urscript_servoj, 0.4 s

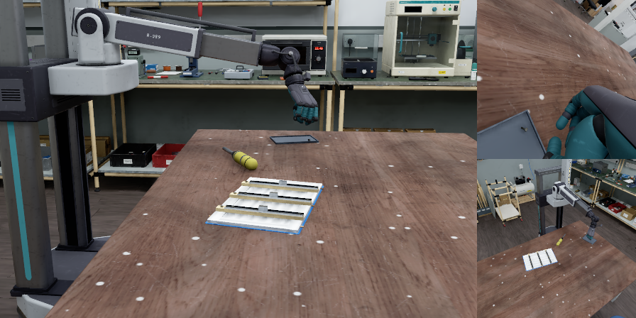R joints -4 80 174 -29 -67 58, 745 -27 819, -16 2 -99, 66 -74 -12, 0, tips 17 34 104, 18 62 104, 6 37 86, -8 31 78, -18 32 70. Torso joints 645. Base. Camera 720 -1755 1165, -11 96 -26, 99 11 0
servoj([-0.0642, 1.3961, 0.174, -0.5114, -1.1744, 1.0175])
rq_move(254)
set_thumb([0.017, 0.034, 0.104])
set_index([0.018, 0.062, 0.104])
set_middle([0.006, 0.037, 0.086])
set_ring([-0.008, 0.031, 0.078])
set_little([-0.018, 0.032, 0.070])
set_torso([0.645])
set_base([0.000, 0.000, 0.0000])

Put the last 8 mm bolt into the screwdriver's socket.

servoj([-0.0487, 1.3641, 0.170, -0.4934, -1.0883, 0.9237])
set_index([0.018, 0.062, 0.105])
set_middle([0.006, 0.037, 0.087])
set_ring([-0.009, 0.031, 0.078])
set_little([-0.018, 0.032, 0.071])
